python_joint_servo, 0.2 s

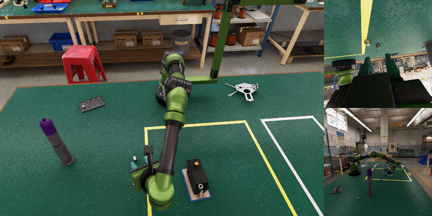R joints 4 72 -18 43 -71 146 -95, 421 -168 63, -76 -27 -59, 33 -94 0, 36. Camera 801 -128 683, -73 7 -68, 9 100 0
arm.servo_j([0.074, 1.255, -0.309, 0.747, -1.244, 2.545, -1.656])
arm.gripper.move(0.036)

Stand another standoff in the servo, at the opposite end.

arm.servo_j([0.088, 1.209, -0.259, 0.895, -1.163, 2.365, -1.486])
